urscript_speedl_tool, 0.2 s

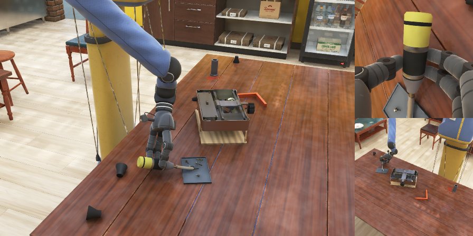R -58 697 946, -7 72 -69, -46 59 66, 31, tips 0 -26 176, 15 27 178, -15 27 178. Base. Camera 757, 0 48 87, 100 -1 0

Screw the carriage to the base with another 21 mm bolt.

speedl(in_tool([-0.050, -0.014, -0.015, 0.00, 0.00, 0.00]), a=5)
rq_move(228)
set_thumb([0.000, 0.000, 0.000])
set_index([0.000, 0.000, 0.000])
set_middle([0.000, 0.000, 0.000])
set_base([0.000, 0.000, 0.00])
